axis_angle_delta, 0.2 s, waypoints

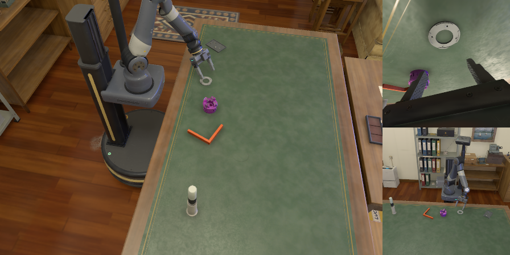R 419 127 83, 50 -31 -81, 50 86 -3, 84. Base. Camera 552 -1080 1205, -11 58 -80, 98 19 0

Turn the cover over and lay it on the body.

position: -0.2 0.8 -1.7; rotation: -0.10 -0.30 0.95 11.6
base: 0.0 0.0 0.0
